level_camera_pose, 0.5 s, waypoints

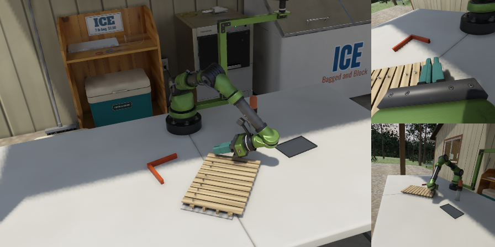R 64 802 1209, -87 37 33, 36 1 93, 6. Camera 1622, -4 49 87, 100 8 0
R516701552413537533536501593006

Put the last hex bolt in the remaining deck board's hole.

R516701552413537533536501593000
